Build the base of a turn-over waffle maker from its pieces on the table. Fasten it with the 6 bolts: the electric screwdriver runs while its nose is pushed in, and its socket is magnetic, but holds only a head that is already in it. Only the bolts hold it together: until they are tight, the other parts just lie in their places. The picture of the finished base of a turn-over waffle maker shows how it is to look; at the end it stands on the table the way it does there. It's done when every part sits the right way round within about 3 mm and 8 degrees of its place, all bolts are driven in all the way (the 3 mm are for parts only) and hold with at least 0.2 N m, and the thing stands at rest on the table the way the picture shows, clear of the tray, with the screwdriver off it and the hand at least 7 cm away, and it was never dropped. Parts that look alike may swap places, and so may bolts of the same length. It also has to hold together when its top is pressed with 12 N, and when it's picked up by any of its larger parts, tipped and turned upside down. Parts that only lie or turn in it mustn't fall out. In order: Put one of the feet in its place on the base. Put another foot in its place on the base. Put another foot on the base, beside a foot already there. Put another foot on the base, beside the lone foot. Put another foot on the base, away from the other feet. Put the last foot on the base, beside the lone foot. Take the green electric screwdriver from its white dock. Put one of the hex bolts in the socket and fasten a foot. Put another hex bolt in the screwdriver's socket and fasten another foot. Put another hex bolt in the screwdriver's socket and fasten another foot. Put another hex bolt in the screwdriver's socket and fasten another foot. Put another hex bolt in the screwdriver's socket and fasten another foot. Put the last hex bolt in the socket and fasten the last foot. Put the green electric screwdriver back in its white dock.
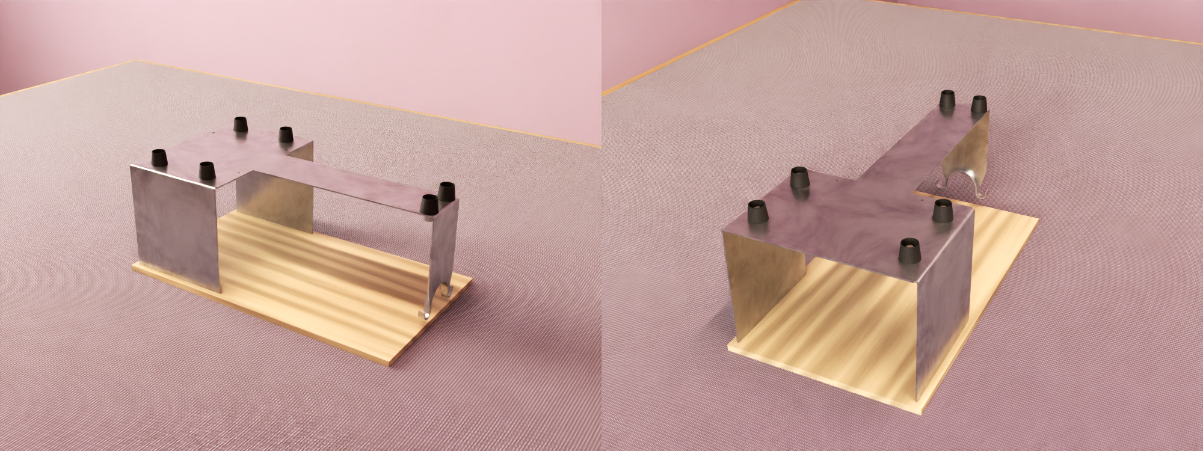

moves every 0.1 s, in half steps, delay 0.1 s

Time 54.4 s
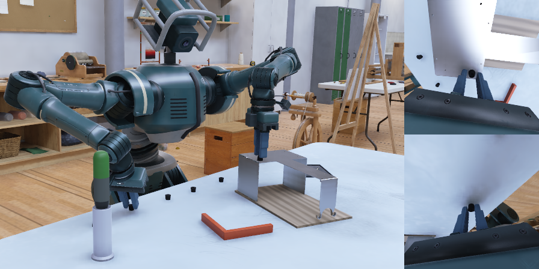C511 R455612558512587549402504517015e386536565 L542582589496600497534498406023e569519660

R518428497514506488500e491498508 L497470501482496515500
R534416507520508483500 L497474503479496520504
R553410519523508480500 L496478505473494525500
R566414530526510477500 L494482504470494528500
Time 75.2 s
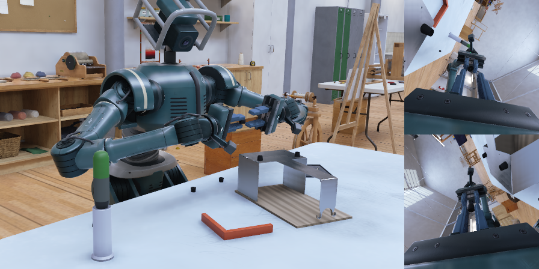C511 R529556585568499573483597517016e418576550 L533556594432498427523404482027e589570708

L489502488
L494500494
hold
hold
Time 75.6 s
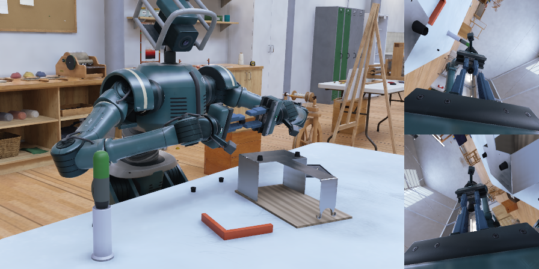C511 R529556585568499573483597517016e418576550 L531556592431497427523404482027e588572704

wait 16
L497502497
L495504490
L494504485
L494504485
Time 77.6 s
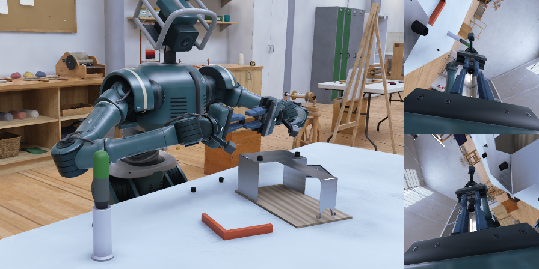C511 R529556585568499573483597517016e418576550 L531557591431497427523404482027e588572703

L493502489
L494500492
L496500494
hold
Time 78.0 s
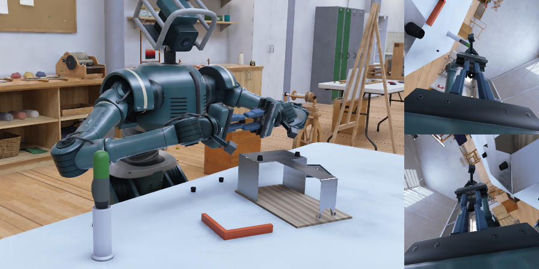C511 R529556585568499573483597517016e418576550 L530557589431497427523404482027e588572700

hold
L500500500500500500483
hold
hold
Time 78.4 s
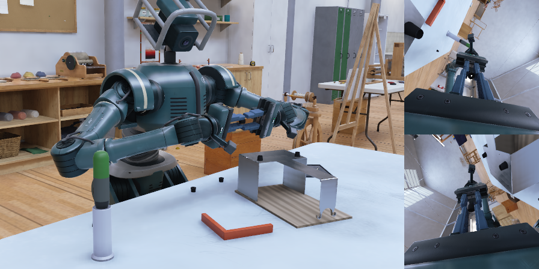C511 R529556585568499573483597517016e418576550 L529557588431497427523404482021e588572700

hold
hold
hold
L500500500500500500496
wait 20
R500500500501500498514
R500500500500500500511
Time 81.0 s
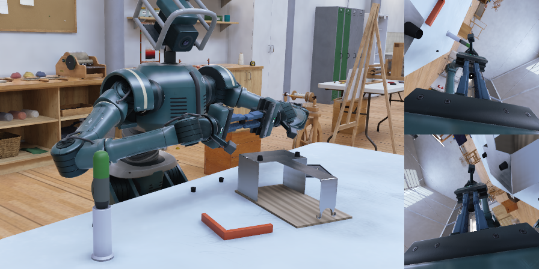C511 R529556585568499573483597517016e418576550 L529557588431497427523404482014e588572700

hold
hold
hold
R499498497 L503500503
R494496492 L506500506
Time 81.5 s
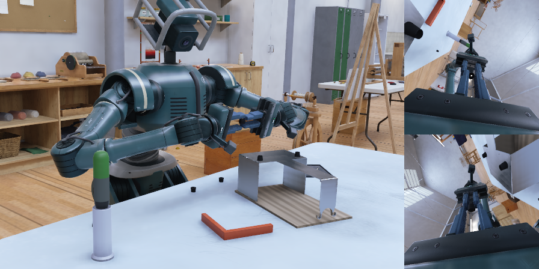C511 R529556585568499573483597517027e419576550 L529557588431497427523404482014e588572700

R489488490496496505500 L513498513500496494500
R483478494494492511500 L519498519501494485500
R477462505491490520500 L526498523504492474500e518432535
R467452519486486529500 L532498525507488466500
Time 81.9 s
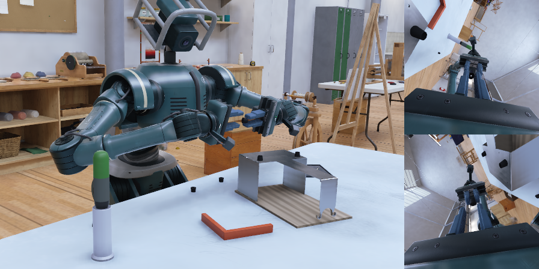C511 R527554584566504575479597514027e418573549 L532557591433500426519403483014e589569704

R455458536483482534500 L534500526507486458500
R444478549481480540500 L536506526509488453500
R436510553478480543500 L538508527510488449500
R435544550476482543500 L539508528512490449500
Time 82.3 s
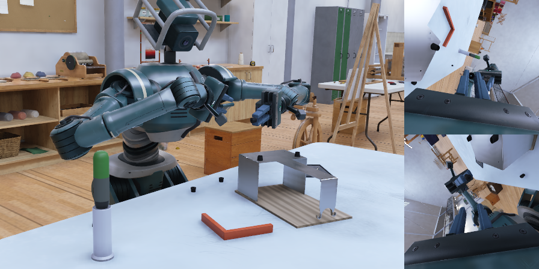C511 R518546591552528580454589499027e420563546 L539558596444523421491403478014e592548712

R443574545476484543500 L539512528515492448500e486420525
R453592540476484543500e515494494 L539516528517494449500
R464600534473486544500 L541516528517496449500
R472602527471488543500 L539516529518498451500e489456509
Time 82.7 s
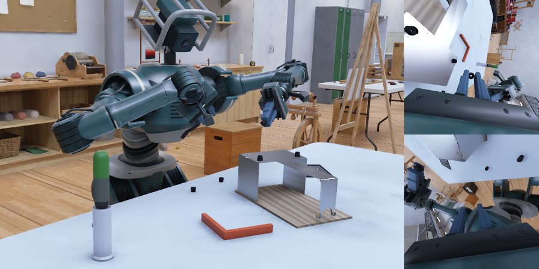C511 R506560601529556578430568477027e422559545 L547560602463549421458415467014e589531718

R476606515470488541500 L539520529521498450500
R477612505468488540500 L539522529524500451500
R481610500469490538500 L537526529526502454500
R485602499470492534500 L533528528528504454500
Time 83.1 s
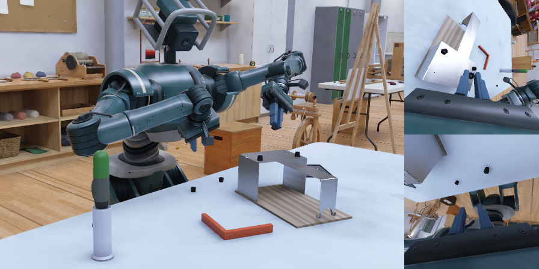C511 R501584605501577564417536458027e432562544 L556564609486570430431442456014e587523719

R487588500472492529500 L530530524528504454500
R488572498478494522500 L529534522529504457500e488464467
R492550498485496514500 L523534520526504464500
R497532497 L514530515524504472500
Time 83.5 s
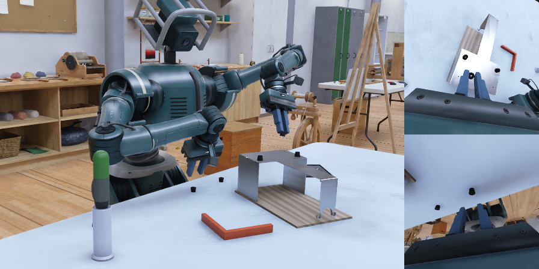C511 R498604605480586547414508449027e442567544 L562571614510584446416477450014e585516714

R501518498497500503500 L508524509516504482500
L505518504509502490500
L501512503
L500504500501500498500
